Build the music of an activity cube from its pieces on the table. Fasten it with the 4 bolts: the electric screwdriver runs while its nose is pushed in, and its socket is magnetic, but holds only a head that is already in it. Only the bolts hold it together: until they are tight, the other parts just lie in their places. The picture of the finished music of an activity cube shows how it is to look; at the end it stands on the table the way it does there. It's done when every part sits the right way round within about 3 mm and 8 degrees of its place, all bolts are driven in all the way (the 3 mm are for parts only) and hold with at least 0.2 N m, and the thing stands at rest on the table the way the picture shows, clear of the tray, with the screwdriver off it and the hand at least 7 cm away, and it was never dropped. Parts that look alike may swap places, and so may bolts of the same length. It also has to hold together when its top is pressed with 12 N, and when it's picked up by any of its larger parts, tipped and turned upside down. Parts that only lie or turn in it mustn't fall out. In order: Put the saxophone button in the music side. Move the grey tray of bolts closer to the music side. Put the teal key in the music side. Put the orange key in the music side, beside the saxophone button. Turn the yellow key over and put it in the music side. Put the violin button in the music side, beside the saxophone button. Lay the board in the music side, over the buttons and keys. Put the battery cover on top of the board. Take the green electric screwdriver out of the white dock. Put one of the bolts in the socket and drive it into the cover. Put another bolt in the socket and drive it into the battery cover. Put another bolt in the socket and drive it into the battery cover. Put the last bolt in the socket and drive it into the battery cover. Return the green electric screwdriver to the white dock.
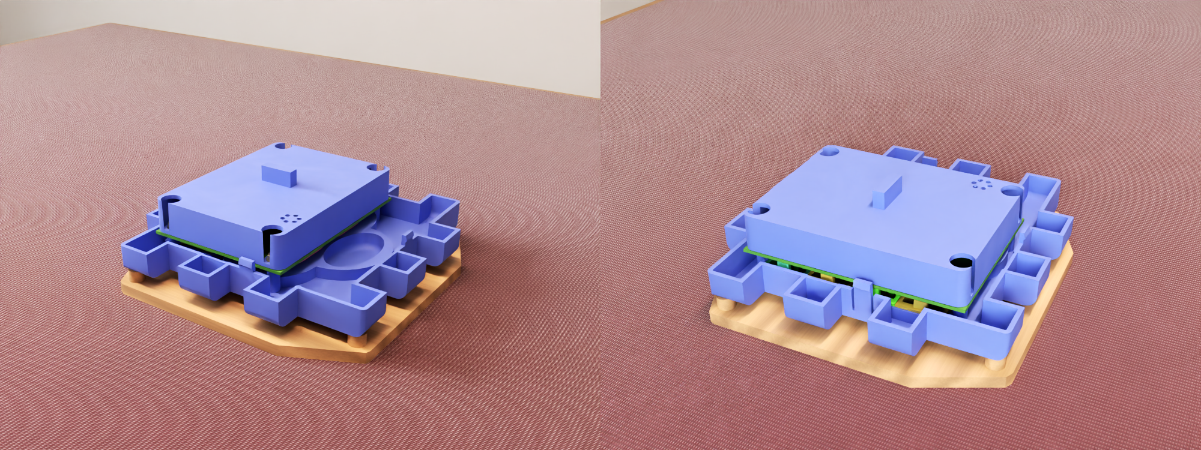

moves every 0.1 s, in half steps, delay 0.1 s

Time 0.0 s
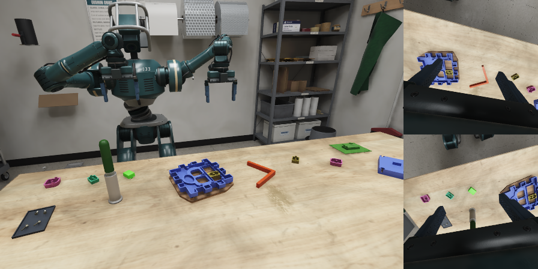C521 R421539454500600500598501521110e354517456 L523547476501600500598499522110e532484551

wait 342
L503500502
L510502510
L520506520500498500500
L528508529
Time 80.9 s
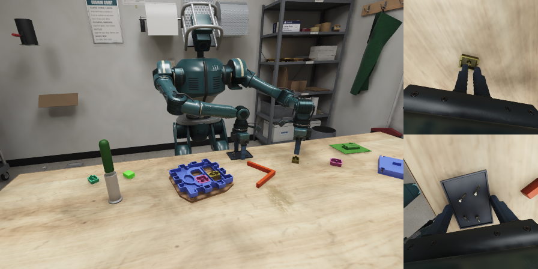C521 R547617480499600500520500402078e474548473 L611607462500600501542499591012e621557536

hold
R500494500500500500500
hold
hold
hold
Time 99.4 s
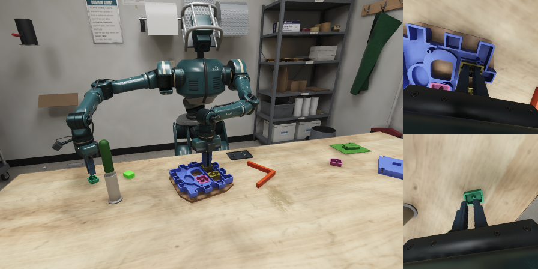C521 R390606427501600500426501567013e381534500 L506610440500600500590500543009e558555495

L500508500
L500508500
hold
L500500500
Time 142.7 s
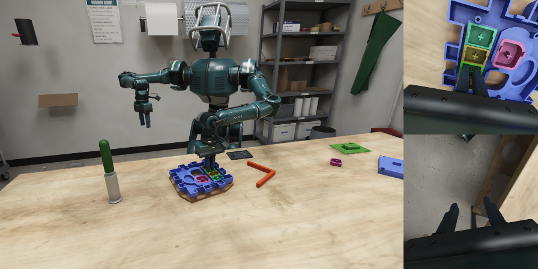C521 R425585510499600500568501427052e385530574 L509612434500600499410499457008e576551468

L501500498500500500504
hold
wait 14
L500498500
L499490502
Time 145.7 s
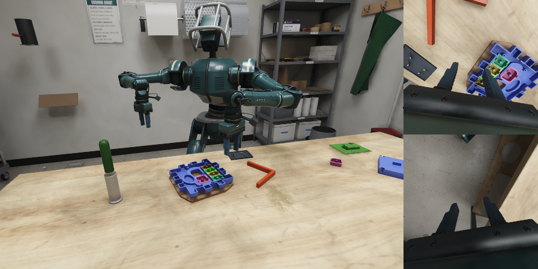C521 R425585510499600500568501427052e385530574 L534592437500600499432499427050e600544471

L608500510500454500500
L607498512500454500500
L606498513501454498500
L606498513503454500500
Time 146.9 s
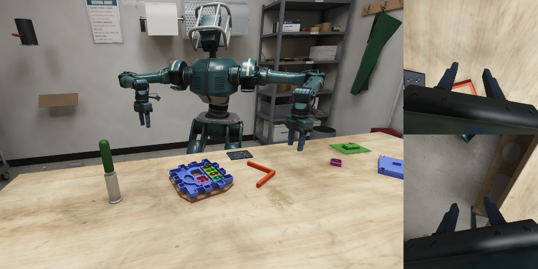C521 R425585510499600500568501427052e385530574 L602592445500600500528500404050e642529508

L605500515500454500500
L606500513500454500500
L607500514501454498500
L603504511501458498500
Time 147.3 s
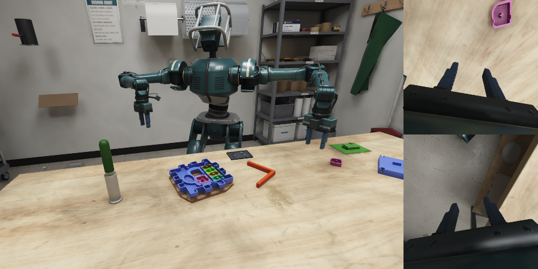C521 R425585510499600500568501427052e385530574 L624592448500600500558500419050e646522519

L595512510500460500500e504494521
L581522509500466500500
L562530507500474500500
L544532506498482499500
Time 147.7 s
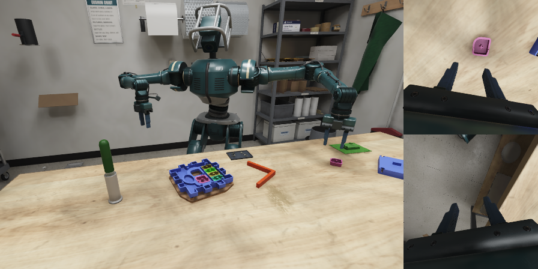C521 R425585510499600500568501427052e385531574 L644594450500600500579500439050e647520523

L526532505500488497500
L512526501
L503518500
L500510500
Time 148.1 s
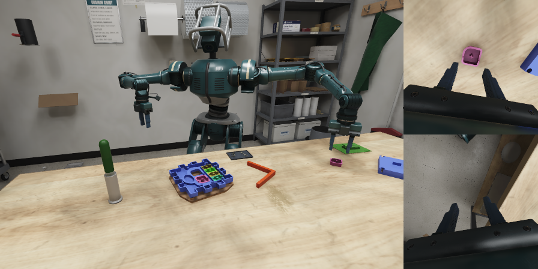C521 R425585510499600500568501427052e385531574 L651601451501600500585499447050e647521522

hold
hold
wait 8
L500502500
L500508500
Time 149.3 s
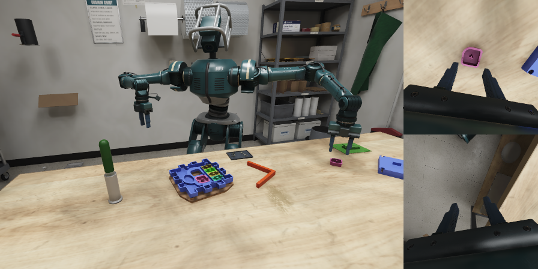C521 R425585510499600500568501427052e385531574 L651602451501600500585499447050e647521522

L499518502
L499526502499498502500
L499532502
L500534503
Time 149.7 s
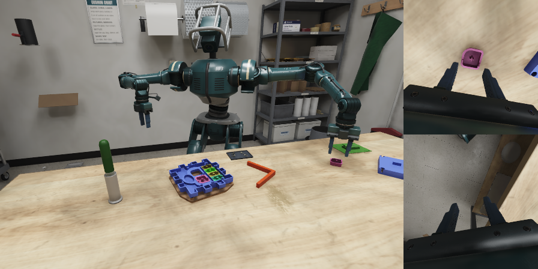C521 R425585510499600500568501427052e385531574 L651605451501600500585499447050e646522521

L499530502
L499522502
L500514500
L501508498
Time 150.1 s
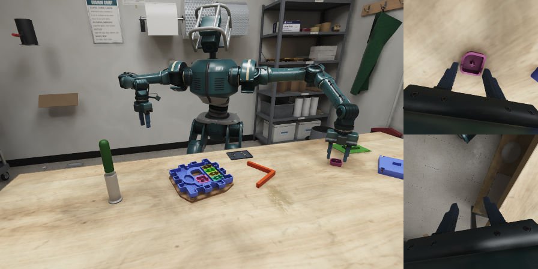C521 R425585510499600500568501427052e385531574 L650611452500600500585500448050e646523519

hold
L500502500
L500500500500500500460
L500500500502500501460
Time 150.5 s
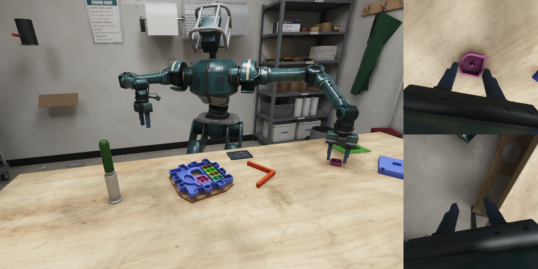C521 R425585510499600500568501427052e385531574 L651613452500600499585499448050e646524519

L500500500500500500460
L500500500500500500490
L500500500500500500490
L500500500500500500490
hold
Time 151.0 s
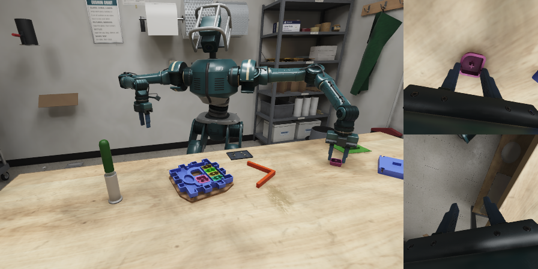C521 R425585510499600500568501427052e385531574 L651613452500600500585500448041e646524519

hold
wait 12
L500492500
L500482500
L502466501
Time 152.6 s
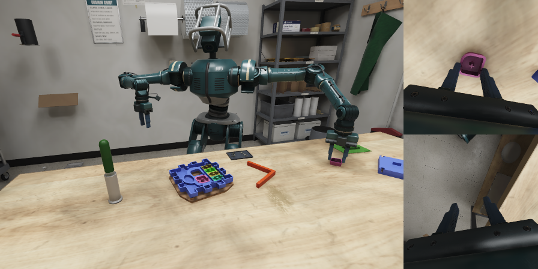C521 R425585510499600500568501427052e385531574 L651612452500600500585500448041e646524519

L500452503
L493442500500498500500
L482436497502496501500
L466440494502494501500
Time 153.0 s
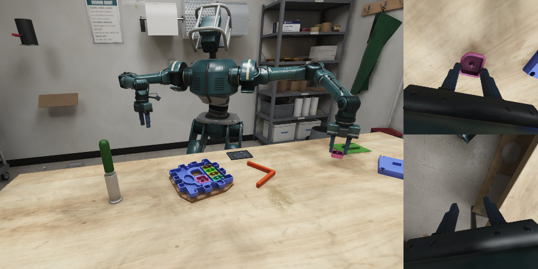C521 R425585510499600500568501427052e385531574 L650601452500600499586499449041e647521522

L450452492500490500500
L429468491500486500500
L415482490500484500500
L401494487502484501500
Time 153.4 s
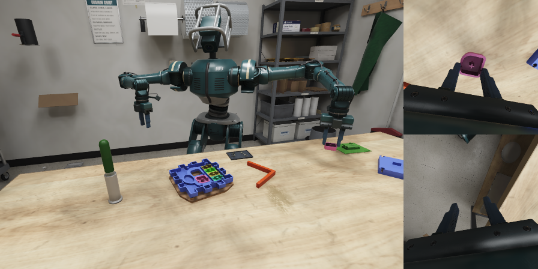C521 R425585510499600500568501427052e385531574 L638592450500600500590500456041e647519523

L394498484502482501500
L392502483500482500500
L394502484500482500500
L397502484500480500500
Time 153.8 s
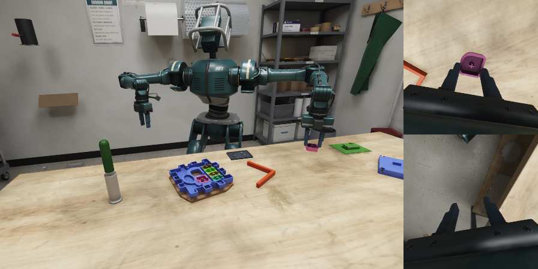C521 R425585510499600500568501427052e385531574 L618591447500600500594500466041e645524517

L398500482500480500500
L397498484502482501500
L397498486502482501500
L397500486499480502500e459532438
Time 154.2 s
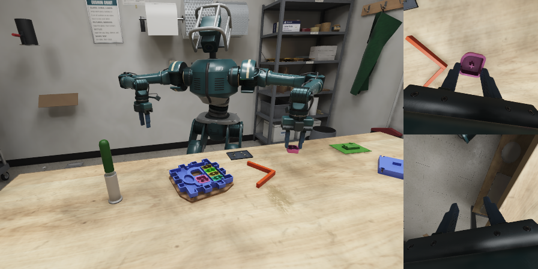C521 R425585510499600500568501427052e385531574 L594591443500600501598500481041e640533505

L400502486499480502500
L401498485500482500500
L398498485500482500500
L397500484500482500500
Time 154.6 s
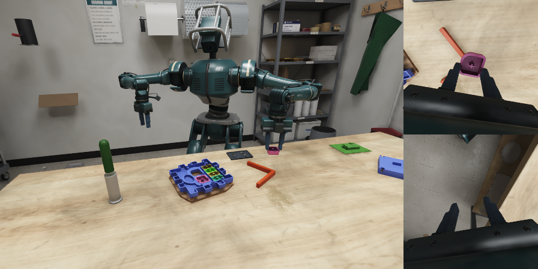C521 R425585510499600500568501427052e385531574 L572591440500600500600500495041e630540492

L398504485500482500500
L395504482500480500500
L394504484500480500500
L395502485500482500500
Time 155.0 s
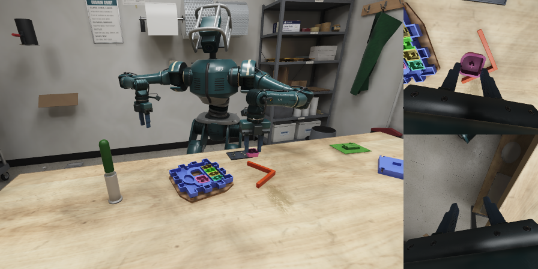C521 R425585510499600500568501427052e385531574 L550592437500600501600499509041e615547479

L394500484499482502500
L398500482499482502500
L398500482499482502500e408498469
L399500483500480500500
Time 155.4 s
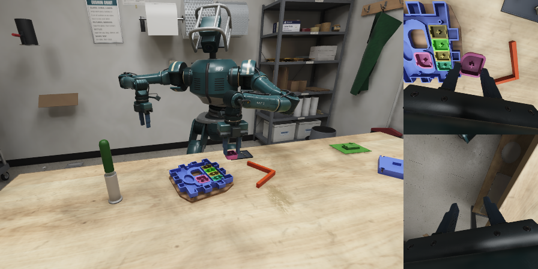C521 R425585510499600500568501427052e385531574 L528592433500600501597500523041e595550471

L403498486498480499500
L404504487497482500500
L409512488499484502500
L423524489499488502500
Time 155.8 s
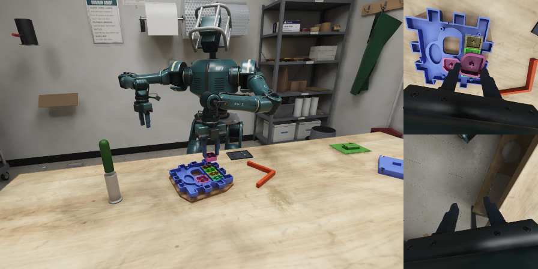C521 R425585510499600500568501427052e385531574 L507593430500600500593499536041e575549467

L440532492499490502500
L459536494499494502500
L474536495500496500500
L487530497
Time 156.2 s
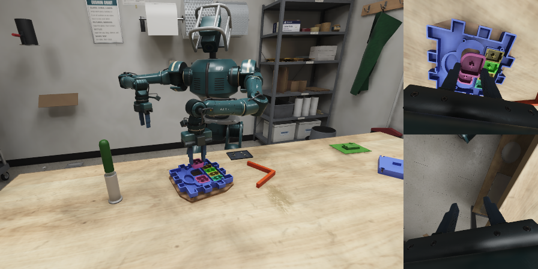C521 R425585510499600500568501427052e385531574 L496599429500600500591500542041e561550468

L497522500
L502512501
hold
hold
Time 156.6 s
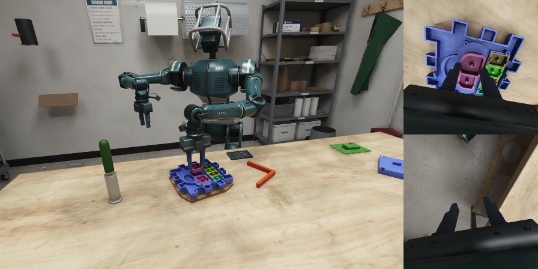C521 R425585510499600500568501427052e385531574 L495603429500600501590500543041e559552468

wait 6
L500502500
L501504498
L503506500
L503508500
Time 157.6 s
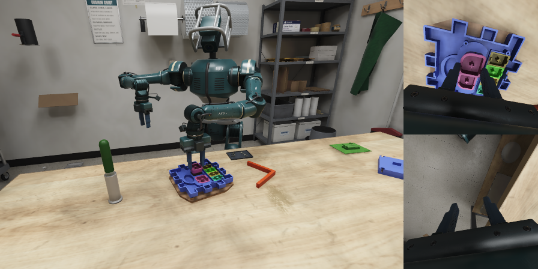C521 R425585510499600500568501427052e385531574 L495604429500600501591500542041e559552469

L501510498498498499500
L500510497
L498508499
L500506500
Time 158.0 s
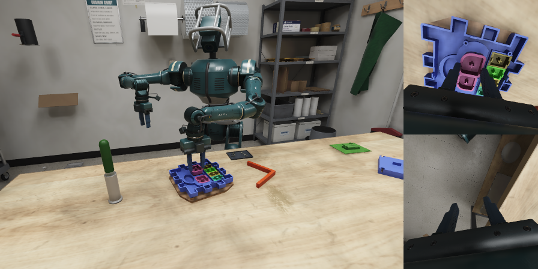C521 R425585510499600500568501427052e385531574 L495605428501600500590499543041e559552469

L503506500
L503506500
L500508500
L500508500
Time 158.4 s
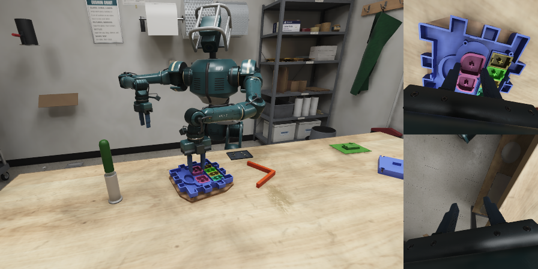C521 R425585510499600500568501427052e385531574 L496607428501600500590500543041e559553469

L500510500
L499512502
L499512502
L500508500
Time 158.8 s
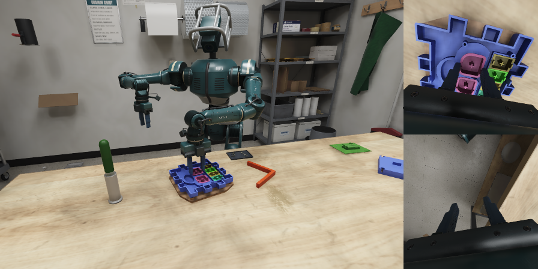C521 R425585510499600500568501427052e385531574 L495609428501600500590499543041e559554469

L500506500
hold
hold
L500500500
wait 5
L500500500500500500514
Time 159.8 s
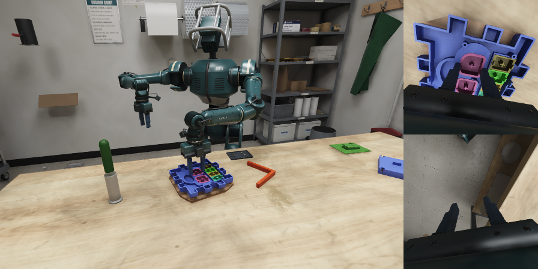C521 R425585510499600500568501427052e385531574 L495610428501600500590499543041e558554470

L500500500499500502505
hold
L502500501500500500500
hold
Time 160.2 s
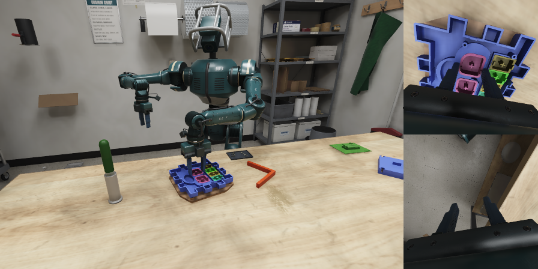C521 R425585510499600500568501427052e385531574 L496610428500600499590500543046e559555470

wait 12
L500494500
L500486500
L501470498
L503456500500500500503
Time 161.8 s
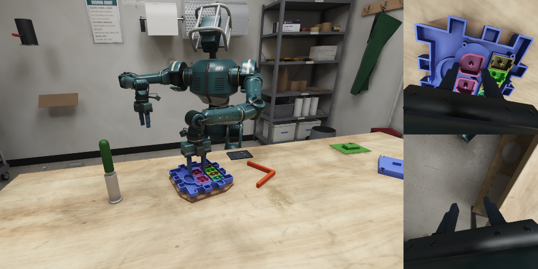C521 R425585510499600500568501427052e385531574 L496608429500600500590500543046e559554469

L513446503500498500500
L525444507500496500500
L543450513500492500500
L559462518502488501503
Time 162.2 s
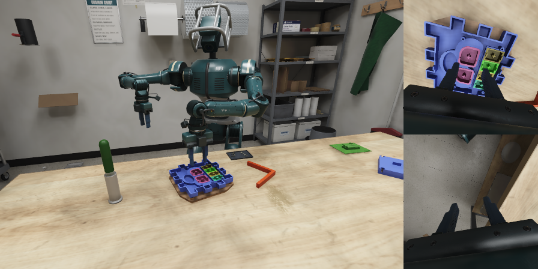C521 R425585510499600500568501427052e385531574 L498598429500600499590500544046e563551468

L577478524503486500503
L592490528501484498494e595508507
L601500529501482498500
L602504531502480501500
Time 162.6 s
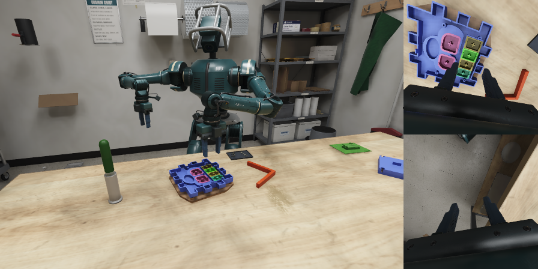C521 R425585510500600500568501427052e385531574 L514592434500600499585500553049e579552468

L601504532502480501500
L603500534501482498500
L601500532501482498500
L601500532501482498500
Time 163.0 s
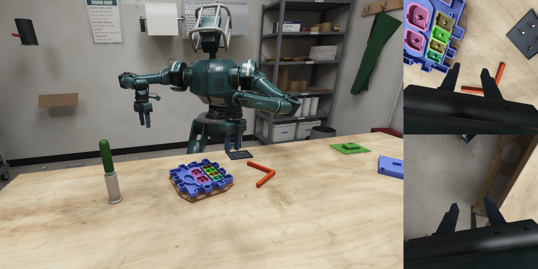C521 R425585510500600500568501427052e385531574 L535592440500600499577501564043e601554474

L601502529503482500500
L599502528502482501500e587470557
L599502528500480500500
L602498528501482498500
